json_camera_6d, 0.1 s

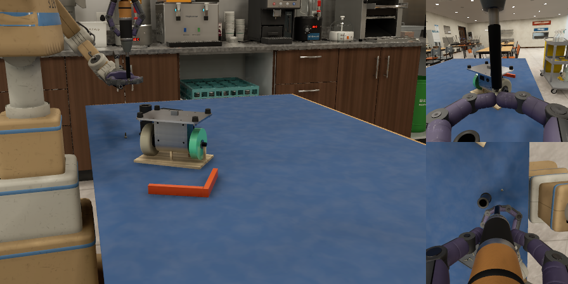R -258 -329 1371, 1 96 28, -99 5 -15, 30, tips 0 -23 146, 0 23 146. L -256 -182 1410, 44 25 -86, -90 12 -43, 0, tips 0 7 130, 0 -7 131. Base. Camera 1139, 0 -96 -27
{"right": {"position": [-0.258, -0.329, 1.371], "rotation": [0.162, 0.277, -0.947, -0.987, 0.052, -0.154], "gripper": 0.030, "thumb": [0.000, -0.023, 0.146], "index": [0.000, 0.023, 0.146]}, "left": {"position": [-0.256, -0.182, 1.410], "rotation": [-0.001, -0.961, -0.276, -0.897, 0.123, -0.425], "gripper": 0.000, "thumb": [0.000, 0.007, 0.130], "index": [0.000, -0.007, 0.131]}, "base": [0.000, 0.000, 0.000]}

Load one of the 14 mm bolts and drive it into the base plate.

{"right": {"position": [-0.259, -0.330, 1.373], "rotation": [0.162, 0.277, -0.947, -0.987, 0.052, -0.154], "gripper": 0.015, "thumb": [0.000, 0.002, 0.135], "index": [0.000, -0.012, 0.129]}, "left": {"position": [-0.256, -0.182, 1.410], "rotation": [0.000, -0.961, -0.276, -0.897, 0.123, -0.425], "gripper": 0.000, "thumb": [0.000, 0.000, 0.126], "index": [0.000, 0.002, 0.124]}, "base": [0.000, 0.000, 0.000]}
